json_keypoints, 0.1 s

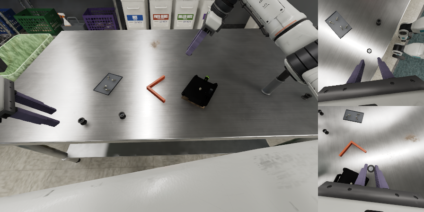R 636 -243 170, 18 35 -92, 88 -47 0, 26. L 402 326 117, 11 -23 -97, -90 -44 0, 50. Camera 140 -12 482, 55 -9 -83, -17 -99 0
{"right": {"points": [614.4, -284.7, 280.0, 615.8, -231.9, 169.8, 656.8, -253.7, 169.6]}, "left": {"points": [388.5, 353.1, 233.0, 370.4, 310.5, 116.9, 433.2, 341.5, 116.9]}}

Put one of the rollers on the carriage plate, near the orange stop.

{"right": {"points": [611.4, -284.0, 278.5, 617.9, -233.6, 168.3, 649.8, -251.1, 168.1]}}
